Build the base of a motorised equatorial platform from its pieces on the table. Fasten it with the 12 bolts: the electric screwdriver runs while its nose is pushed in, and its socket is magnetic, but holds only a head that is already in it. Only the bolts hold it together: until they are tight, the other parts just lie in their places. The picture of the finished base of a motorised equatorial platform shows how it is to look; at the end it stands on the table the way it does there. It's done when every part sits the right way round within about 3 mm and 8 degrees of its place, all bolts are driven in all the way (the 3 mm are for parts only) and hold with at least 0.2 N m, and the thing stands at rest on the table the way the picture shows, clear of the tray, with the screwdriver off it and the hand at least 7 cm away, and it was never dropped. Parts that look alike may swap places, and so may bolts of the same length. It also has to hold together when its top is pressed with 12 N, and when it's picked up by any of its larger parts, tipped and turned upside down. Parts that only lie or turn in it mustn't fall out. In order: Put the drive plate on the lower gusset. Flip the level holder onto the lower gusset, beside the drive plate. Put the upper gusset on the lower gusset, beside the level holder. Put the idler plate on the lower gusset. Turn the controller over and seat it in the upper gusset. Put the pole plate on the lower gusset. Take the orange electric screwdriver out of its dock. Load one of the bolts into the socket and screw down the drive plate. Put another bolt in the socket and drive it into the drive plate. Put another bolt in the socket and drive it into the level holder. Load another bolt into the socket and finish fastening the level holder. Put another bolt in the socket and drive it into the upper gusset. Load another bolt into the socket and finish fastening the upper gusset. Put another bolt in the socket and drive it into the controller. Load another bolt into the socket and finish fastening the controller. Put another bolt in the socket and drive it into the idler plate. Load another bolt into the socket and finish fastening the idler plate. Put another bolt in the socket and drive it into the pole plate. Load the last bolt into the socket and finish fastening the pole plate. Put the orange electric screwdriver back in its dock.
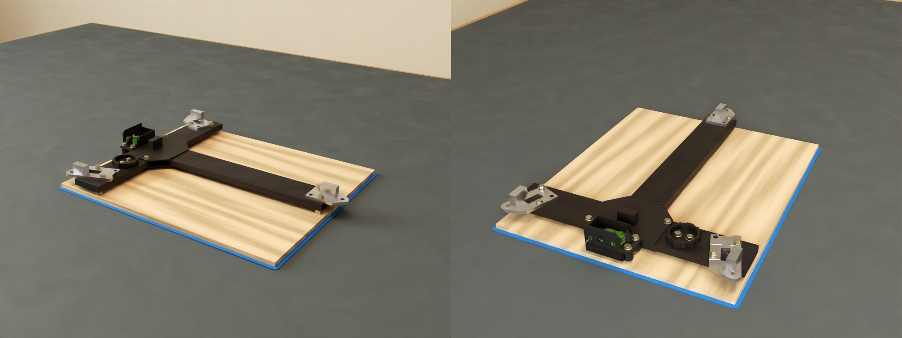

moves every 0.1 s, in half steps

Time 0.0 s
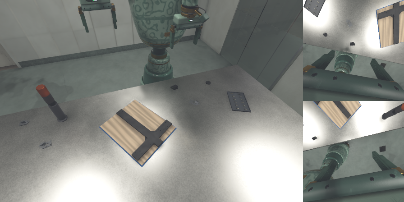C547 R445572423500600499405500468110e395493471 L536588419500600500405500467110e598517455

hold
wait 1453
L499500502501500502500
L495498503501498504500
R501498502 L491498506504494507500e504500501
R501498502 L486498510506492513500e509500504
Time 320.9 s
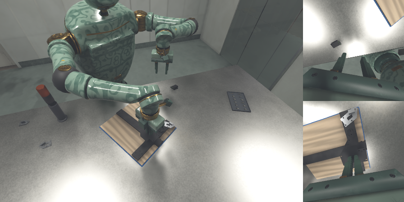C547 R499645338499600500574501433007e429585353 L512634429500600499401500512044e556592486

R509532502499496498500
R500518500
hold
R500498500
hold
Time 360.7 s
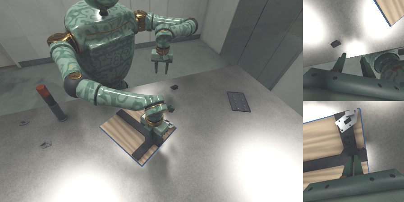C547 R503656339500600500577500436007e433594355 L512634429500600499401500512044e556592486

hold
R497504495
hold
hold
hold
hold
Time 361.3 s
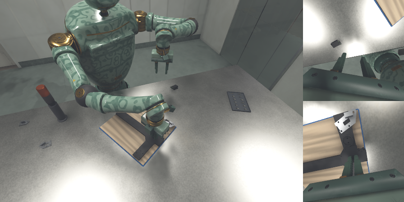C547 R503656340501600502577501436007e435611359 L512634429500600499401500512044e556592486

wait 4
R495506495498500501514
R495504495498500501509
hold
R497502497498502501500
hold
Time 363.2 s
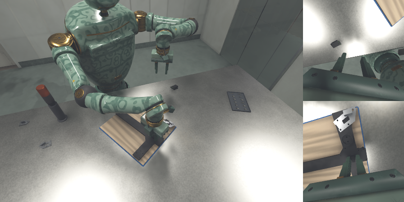C547 R503656339501600501577500436016e434612359 L512634428500600499401500512044e556592486

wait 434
R499498504
R497498505
R495498505
hold
hold
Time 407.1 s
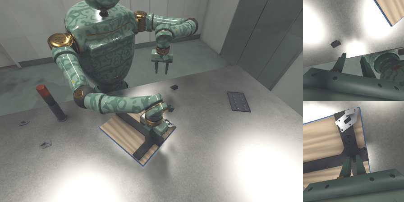C547 R502656340501600501577500436016e434612359 L512634428500600499401500512044e556592486

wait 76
R500498500500500500496
hold
hold
hold
R499498502
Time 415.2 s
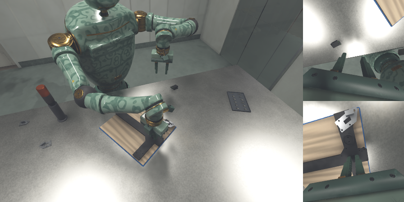C547 R502656340501600501577500436012e434612359 L512634428500600499401500512044e556592486

hold
hold
hold
hold
hold
hold
hold
hold
hold
hold
hold
hold
hold
hold
hold
hold
hold
hold
hold
hold
hold
hold
hold
hold
hold
hold
hold
hold
hold
hold
hold
hold
hold
hold
hold
hold
hold
hold
hold
hold
hold
hold
hold
hold
hold
hold
hold
hold
hold
hold
hold
hold
hold
hold
hold
hold
hold
hold
hold
hold
hold
hold
hold
hold
hold
hold
hold
hold
hold
hold
hold
hold
hold
hold
hold
hold
hold
hold
hold
hold
hold
hold
hold
hold
hold
hold
hold
hold
hold
hold
hold
hold
hold
hold
hold
hold
hold
hold
hold
hold
hold
hold
hold
hold
hold
hold
hold
hold
hold
hold
hold
hold
hold
hold
hold
hold
hold
hold
hold
hold
hold
hold
hold
hold
hold
hold
hold
hold
hold
hold
hold
hold
hold
hold
hold
hold
hold
hold
hold
hold
hold
hold
hold
hold
hold
hold
hold
hold
hold
hold
hold
hold
hold
hold
hold
hold
hold
hold
hold
hold
hold
hold
hold
hold
hold
hold
hold
hold
hold
hold
hold
hold
hold
hold
hold
hold
hold
hold
hold
hold
hold
hold
hold
hold
hold
hold
hold
hold
hold
hold
hold
hold
hold
hold
hold
hold
R500498500500500500505
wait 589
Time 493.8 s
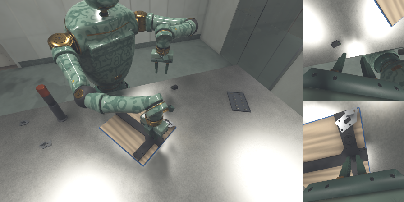C547 R502656340500600501577500436017e434612359 L512634428500600499401500512044e556592486

R498488501
R498472501500500500504
R492454502
R485440504
R471426508
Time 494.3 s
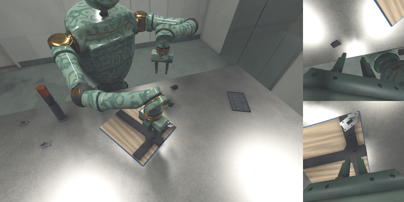C547 R501647340501600501577500436021e432607356 L512634428500600499401500512044e556592486

R458420511
R449416512
R450412513500502500505
R447412512
R444416509e450422482
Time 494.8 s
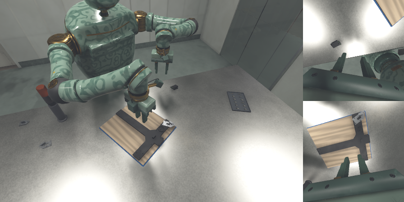C547 R488624343502600500576499435026e420593349 L512634429500600499401500512044e556592486

R435426505
R423440500e426436487
R414462494
R406476490501502502503
R403492487e408484496
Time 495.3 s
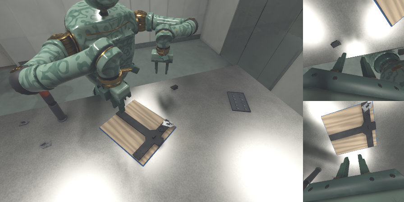C547 R467610342502600500576499435029e398579345 L512635428500600499401500512044e556592486

R405502484501500502495
R402508483
R398508482
R396512484
R399518488
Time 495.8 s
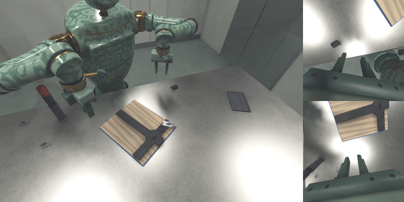C547 R440612338501600500576499435024e372581347 L512634428500600499401500512044e556592486

R404526489501502502500
R408532489
R413538490
R417546491
R420552495
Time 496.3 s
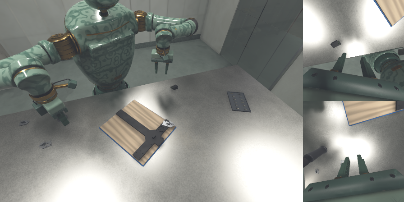C547 R415622335501600500575499434024e350588357 L512634428500600499401500512044e556592486

R422554496
R424556495
R424556495
R424556495501502502500
R422556496
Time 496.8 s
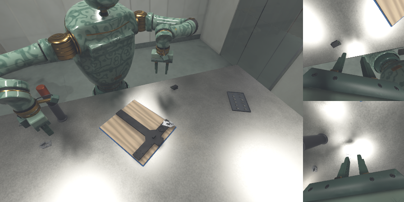C547 R394638333500600500575500434024e333590371 L512634429500600499401500512044e556592486

R427558497
R437560496498500501500e470508541
R459554494
R481542497
R492526500
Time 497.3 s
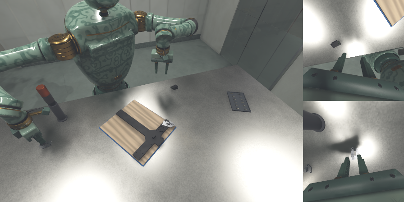C547 R380653332500600500575500434024e327591379 L512634428500600499401500512044e556592486

hold
hold
hold
hold
hold
R501500502
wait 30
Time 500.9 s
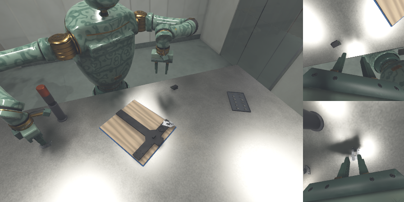C547 R380655332500600500575500434024e327591379 L512634428500600499401500512044e556592486

R500500500500500500496
R496506499
R491512498499500498497
R491516498
R493516498500500500500
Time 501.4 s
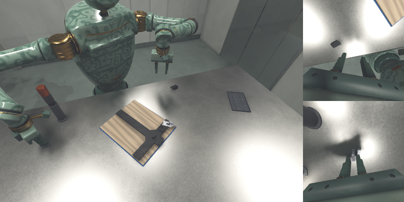C547 R378658332500600500575500434017e326591380 L512634429500600499401500512044e556592486

R498516499
R500512500
R498506501
hold
hold
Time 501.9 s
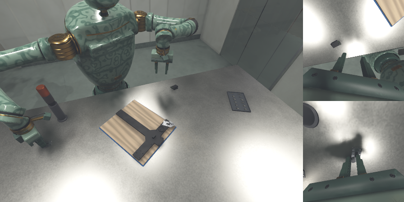C547 R378660331500600500575500434017e327591379 L512634429500600499401500512044e556592486

R500498500500500500483
hold
hold
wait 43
R499494502
R498480501
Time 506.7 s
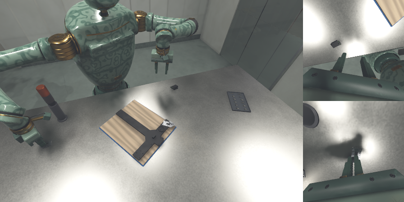C547 R378659331500600500575500434007e327591380 L512634428500600499401500512044e556592486

R499462498
R499446496
R496444485e503502495
R495460458500498500500
R505466449500492500500
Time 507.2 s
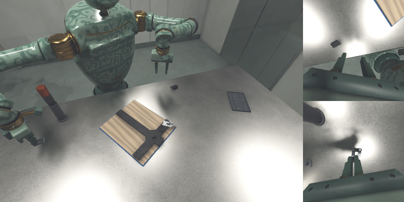C547 R377647327500600500575500434007e328591378 L512634429500600499401500512044e556592486

R533454475500482500500
R557438503500472500500
R565434518500470500500
R566436522500470500500
R568436523500470500500
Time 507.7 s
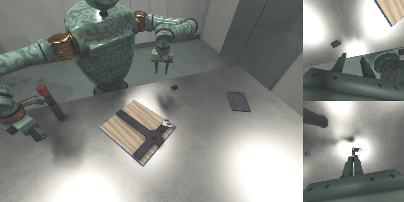C547 R391632326500600500589500454007e335590369 L512634428500600499401500512044e556592486

R572440520500470500500
R576446513500468500500
R582454503502468499500
R586462496500468500500
R588470489500468500500
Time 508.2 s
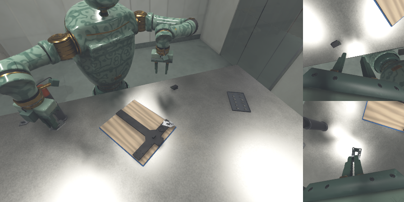C547 R413618328500600500599500483007e352588355 L512634428500600499401500512044e556592486

R588478482500470500500e580482460
R589484478499472498500
R589484478498472499500e582478474
R589486478498470499500e584474480
R589486478498470499500
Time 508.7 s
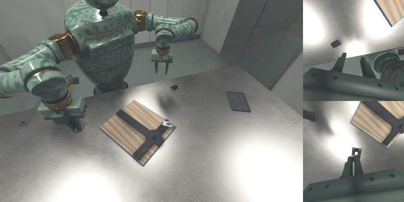C547 R438613322499600501599500512007e376582346 L512634429500600499401500512044e556591486

R591494476498472499500
R591504478498470499500
R589516484499468498500
R582532488498466499500
R575548488498466499500
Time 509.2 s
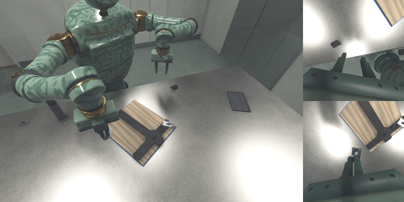C547 R463615316499600501591500541007e402585345 L512634429500600499401500512044e556592486

R566562491498468499500
R559572497498470499500
R555576498498470499500
R555578498499470498500
R553578496499472498500
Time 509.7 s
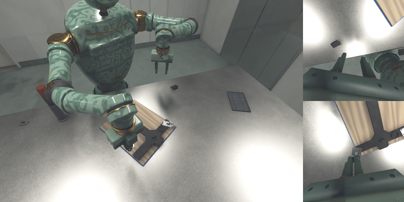C547 R481635315499600501575500566007e420597349 L512634428500600499401500512044e556592486

R542574495497478497500
R526566497495484497500
R512554499498492499500
R503542497
R501528498
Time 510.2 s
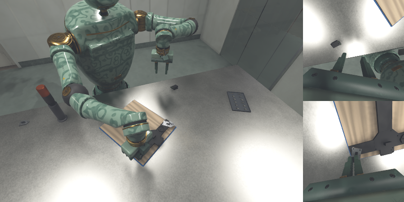C547 R488651314500600500566500575007e428605354 L512634428500600499401500512044e556592486

hold
R498502501498498501500
hold
R498498501500500500500
hold
hold
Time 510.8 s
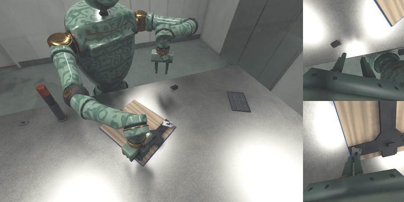C547 R488653314500600500565500576007e428606354 L512634428500600499401500512044e556592486

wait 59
R500500500
R504502499500496500500
R508504498500494500500
R506504498
R502506499
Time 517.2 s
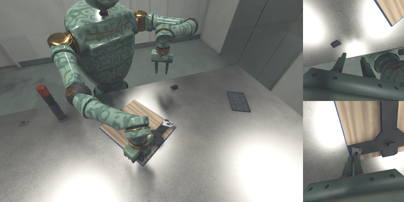C547 R489654314500600500563500577007e430606355 L512634429500600499401500512044e556592486

R500506500
R500504500
hold
R498504501
hold
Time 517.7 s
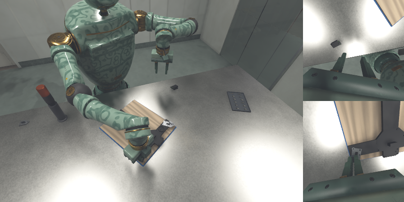C547 R489655314500600500563500577007e430606355 L512634429500600499401500512044e556592486

hold
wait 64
R500504500500500500514
R500504500500500500509
hold
hold
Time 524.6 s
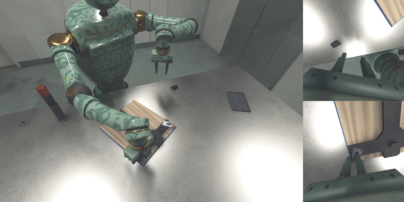C547 R489656314500600500563500577016e430606355 L512634428500600499401500512044e556592486

R498496501
hold
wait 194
R501498502
R501496504
R499494504
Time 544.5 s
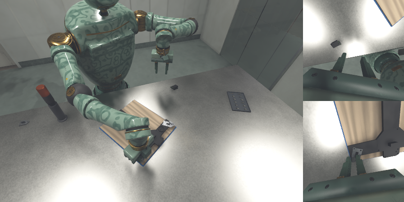C547 R489655314500600500563500577016e430606355 L512634428500600499401500512044e556592486

R499496502
hold
hold
hold
hold
hold
hold
hold
hold
hold
hold
hold
hold
hold
hold
hold
hold
hold
R498498501
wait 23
R500498500500500500493
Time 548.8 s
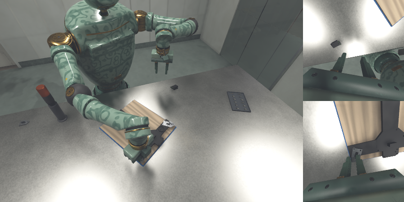C547 R489655314500600500563500577015e430606355 L512634428500600499401500512044e556592486

hold
hold
hold
hold
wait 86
R498498501500500500509
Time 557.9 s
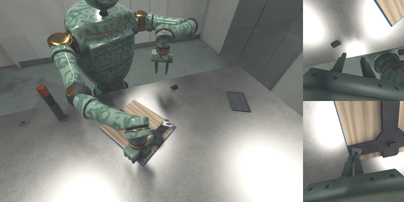C547 R489655314500600500563500577010e430606355 L512634428500600499401500512044e556592486

hold
hold
hold
hold
hold
hold
hold
hold
hold
hold
hold
R501498502
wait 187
R498496501 L501500502500498500505
R501482502 L508506500500490500500
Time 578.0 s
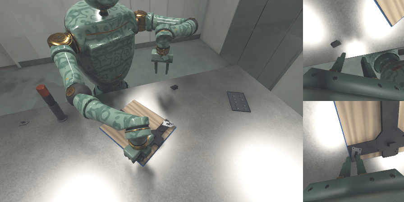C547 R489655314499600500563500577017e430606355 L512635429500600499401500512049e556592486

R504466507502504499504 L520514499500480500500
R511450520507512496500 L537522498500466500500
R520438530511520495509 L549532497500452500508
R532428543517530493500 L556540493500442500500
R542428557522538490505 L558544493499440498503e504526522
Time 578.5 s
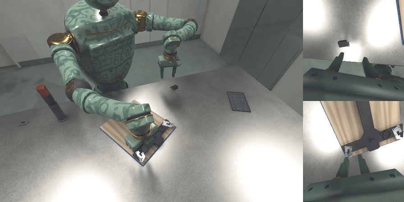C547 R494640320504600508574491566028e432599355 L524642427500600500403500474057e557595492

R542430563526542489500 L550546495499448498500
R538432571532540487500 L540546495500458500500
R533444584539536483500 L522540498500476500500
R525462595549532481500 L506532498498492499500
R518470599556526477500 L499516498
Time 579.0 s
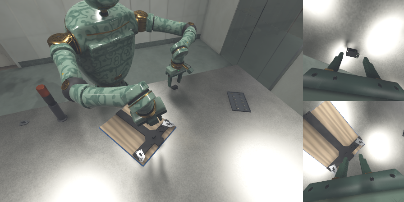C547 R504625342525590535589464528033e429599353 L533654425500600500416500445060e557602495

R514472598561520473505 L500504500
R510474592563514473500
R511476586563510473500
R509476580563508471500
R508474575563508471500
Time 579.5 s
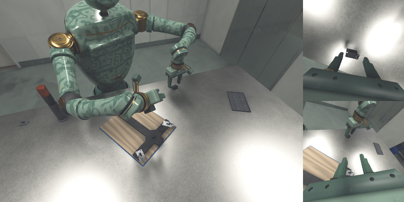C547 R508618367551549571577438487038e419619353 L533655425500600499416500445060e557602495

R508474568559506472500e477586531
R506476562553506473503
R504482545540504479500
R501488527527502486496
R499494513515502494500
